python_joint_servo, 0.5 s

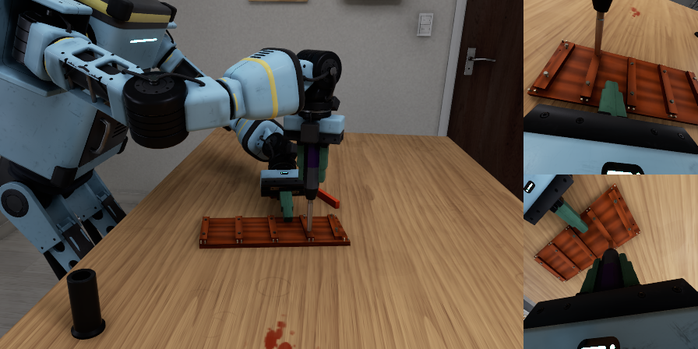R joints 94 34 -63 81 71 -101 -37, 581 -231 145, 1 1 -100, 98 -20 0, 30. L joints 73 5 -71 67 -96 32 -45, 532 -165 23, 17 -85 -50, -98 -19 -1, 0. Torso joints 420. Base. Camera 581 -1079 431, -11 94 -32, 99 12 1
right.servo_j([1.645, 0.586, -1.102, 1.422, 1.232, -1.765, -0.640])
right.gripper.move(0.030)
left.servo_j([1.270, 0.089, -1.238, 1.169, -1.681, 0.564, -0.785])
left.gripper.move(0.000)
torso.move(0.420)
base.move(0.000, 0.000, 0.000)

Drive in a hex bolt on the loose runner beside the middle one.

right.servo_j([1.639, 0.583, -1.105, 1.412, 1.227, -1.755, -0.645])
right.gripper.move(0.000)
left.servo_j([1.270, 0.079, -1.250, 1.136, -1.685, 0.578, -0.787])
torso.move(0.419)
